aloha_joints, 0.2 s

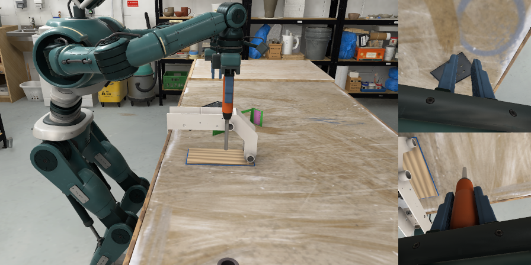R joints 100 47 -82 73 -88 107 26, 534 -334 294, 0 0 -100, 1 -100 0, 29. L joints 87 51 -79 87 -92 99 -51, 512 297 199, 0 -1 -100, -100 -4 0, 21. Torso joints 355. Base. Camera 487 -1218 560, -3 92 -39, 100 4 0
[1.516, 0.887, -1.374, 1.521, -1.605, 1.720, -0.898, 0.20, 1.747, 0.829, -1.423, 1.278, -1.533, 1.874, 0.451, 0.26, 0.355, 0.000, 0.000, 0.000]

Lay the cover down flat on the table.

[1.502, 0.885, -1.363, 1.508, -1.608, 1.687, -0.761, 0.25, 1.748, 0.829, -1.422, 1.278, -1.533, 1.875, 0.451, 0.00, 0.355, 0.000, 0.000, 0.000]
